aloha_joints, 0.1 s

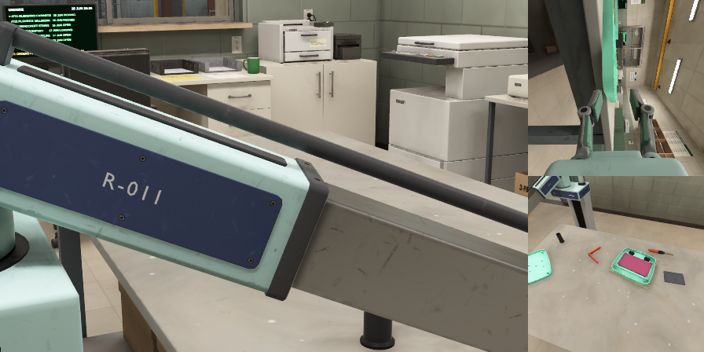R joints 19 68 280 280 81 -107 -23, 944 -79 26, -1 100 -1, -1 1 100, 45. Torso joints 675. Base. Camera 68 -632 473, 39 89 -23, 91 -41 -1
[0.326, 1.192, 0.280, 0.280, 1.417, -1.876, -0.409, 0.47, 0.675, 0.000, 0.000, 0.000]

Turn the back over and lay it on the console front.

[0.321, 1.174, 0.282, 0.282, 1.430, -1.875, -0.415, 0.47, 0.675, 0.000, 0.000, 0.000]
